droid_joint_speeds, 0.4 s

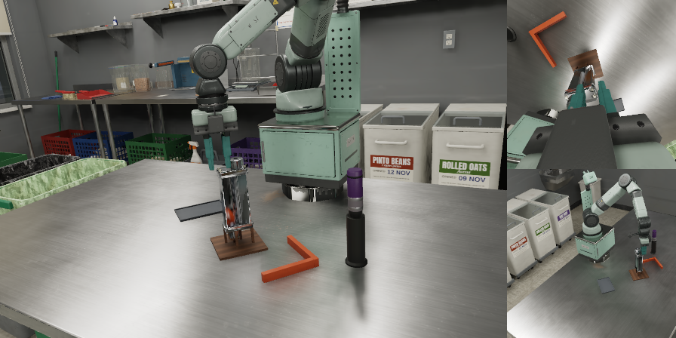R joints -45 47 -62 113 -128 -55 95, 441 -33 225, 0 0 -100, 64 -77 0, 27. Camera 1164 505 480, -81 -50 -29, -50 86 -9

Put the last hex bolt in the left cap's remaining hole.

[0.03, 0.03, 0.04, 0.01, 0.05, 0.04, -0.03, 0.78]
